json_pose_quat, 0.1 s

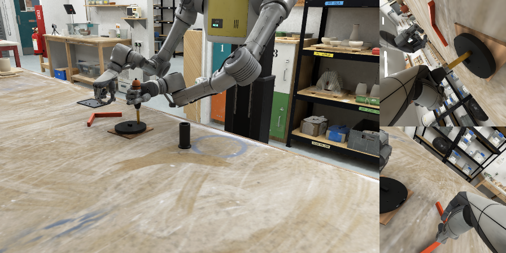R 587 -290 73, 0 0 -100, 100 -3 0, 1, tips 18 38 122, 19 63 124, 7 47 80, -11 43 71. L 627 -65 131, 91 41 -10, -40 91 7, 0, tips 22 -64 115, 22 -41 73, 6 -40 73, -10 -36 67. Base. Camera 1307 857 457, -69 -63 -35, -67 74 1
{"right": {"position": [0.587, -0.290, 0.073], "rotation": [0.000, 0.718, 0.696, 0.001], "gripper": 0.001, "thumb": [0.018, 0.038, 0.122], "index": [0.019, 0.063, 0.124], "middle": [0.007, 0.047, 0.080], "ring": [-0.011, 0.043, 0.071]}, "left": {"position": [0.627, -0.065, 0.131], "rotation": [0.651, -0.131, 0.730, 0.164], "gripper": 0.000, "thumb": [0.022, -0.064, 0.115], "index": [0.022, -0.041, 0.073], "middle": [0.006, -0.040, 0.073], "ring": [-0.010, -0.036, 0.067]}, "base": [0.000, 0.000, 0.000]}

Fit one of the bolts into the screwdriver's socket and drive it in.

{"right": {"gripper": 0.000, "index": [0.019, 0.063, 0.123], "middle": [0.006, 0.047, 0.079]}, "left": {"position": [0.626, -0.066, 0.129], "rotation": [0.654, -0.129, 0.727, 0.165], "thumb": [0.024, -0.071, 0.111], "index": [0.023, -0.049, 0.059], "middle": [0.006, -0.049, 0.063], "ring": [-0.010, -0.046, 0.060]}}
